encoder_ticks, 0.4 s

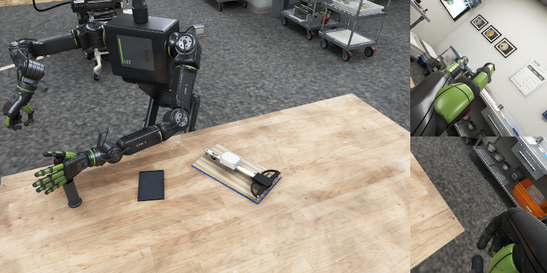R joints 81 51 -76 107 50 -90 77, 541 -258 173, 1 0 -100, 91 -42 0, 2, tips 18 35 106, 18 60 108, 6 43 74, -10 41 66, -21 39 59. L joints 46 8 -43 61 21 8 99, 690 -43 198, 33 -94 12, -93 -34 -16, 49, tips 69 -88 87, 34 -146 93, 6 -157 98, -23 -146 96, -49 -123 83. Torso joints 358. Base. Camera 1260 683 907, -75 -24 -62, -31 95 1
2972,2627,1182,3262,2618,1020,2923,2,18,35,106,18,60,108,6,43,74,-10,41,66,-21,39,59,2566,2136,1556,2739,2292,2140,3179,49,69,-88,87,34,-146,93,6,-157,98,-23,-146,96,-49,-123,83,358,0,0,2048

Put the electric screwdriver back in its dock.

2972,2627,1182,3262,2618,1020,2923,2,18,35,106,18,59,108,6,43,73,-10,41,66,-21,39,59,2566,2143,1554,2739,2295,2144,3183,39,69,-88,86,32,-136,105,6,-146,110,-22,-137,105,-47,-115,91,358,0,0,2048
